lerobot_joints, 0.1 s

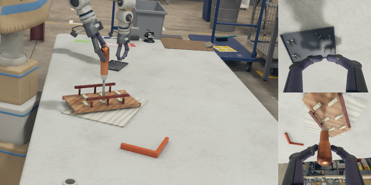R joints 107 26 -108 102 -65 -13 67, 501 -178 223, 45 8 -89, -14 99 1, 29, tips 0 -24 145, 0 22 146. L joints 82 47 -110 79 -64 -5 23, 403 419 30, 1 7 -100, 17 98 7, 8, tips 0 13 130, 0 -12 130. Torso joints 519. Base. Camera 1027 -1787 739, -21 91 -36, 96 26 9
{"right_j1.pos": 107.3, "right_j2.pos": 26.1, "right_j3.pos": -107.7, "right_j4.pos": 102.1, "right_j5.pos": -65.5, "right_j6.pos": -12.7, "right_j7.pos": 67.2, "right_grip.pos": 23, "right_thumb_x.pos": 0.0, "right_thumb_y.pos": -23.5, "right_thumb_z.pos": 145.1, "right_index_x.pos": 0.0, "right_index_y.pos": 21.8, "right_index_z.pos": 145.6, "left_j1.pos": 82.1, "left_j2.pos": 47.3, "left_j3.pos": -110.2, "left_j4.pos": 79.3, "left_j5.pos": -64.0, "left_j6.pos": -4.6, "left_j7.pos": 23.3, "left_grip.pos": 7, "left_thumb_x.pos": 0.0, "left_thumb_y.pos": 12.7, "left_thumb_z.pos": 130.0, "left_index_x.pos": 0.0, "left_index_y.pos": -12.2, "left_index_z.pos": 130.4, "t1.pos": 518.8, "forward.pos": 0.0, "left.pos": 0.0, "turn_left.pos": 0.0}

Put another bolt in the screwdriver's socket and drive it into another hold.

{"right_j1.pos": 106.8, "right_j2.pos": 26.0, "right_j3.pos": -108.0, "right_j4.pos": 101.7, "right_j5.pos": -65.1, "right_j6.pos": -13.1, "right_j7.pos": 66.8, "right_grip.pos": 11, "right_thumb_x.pos": 0.0, "right_thumb_y.pos": 0.0, "right_thumb_z.pos": 135.3, "right_index_x.pos": 0.0, "right_index_y.pos": -11.2, "right_index_z.pos": 130.4, "left_j1.pos": 82.1, "left_j2.pos": 47.2, "left_j3.pos": -110.2, "left_j4.pos": 79.1, "left_j5.pos": -64.0, "left_j6.pos": -4.6, "left_j7.pos": 23.2, "left_grip.pos": 7, "left_thumb_x.pos": 0.0, "left_thumb_y.pos": 13.2, "left_thumb_z.pos": 130.2, "left_index_x.pos": 0.0, "left_index_y.pos": -12.5, "left_index_z.pos": 130.5, "t1.pos": 518.7, "forward.pos": 0.0, "left.pos": 0.1, "turn_left.pos": 0.0}
